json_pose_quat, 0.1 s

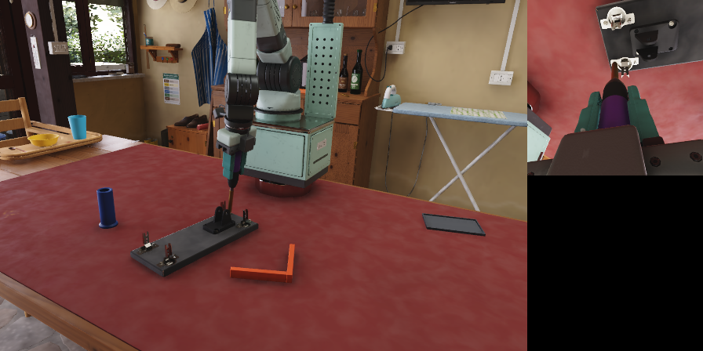R 328 18 914, -11 -18 -98, 98 -18 -8, 30. Camera 1125 572 1240, -82 -47 -33, -51 86 2
{"arm": {"position": [0.328, 0.018, 0.914], "rotation": [0.034, 0.760, 0.641, -0.104], "gripper": 0.030}}

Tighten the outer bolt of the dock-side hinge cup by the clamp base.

{"arm": {"position": [0.329, 0.019, 0.912], "gripper": 0.000}}
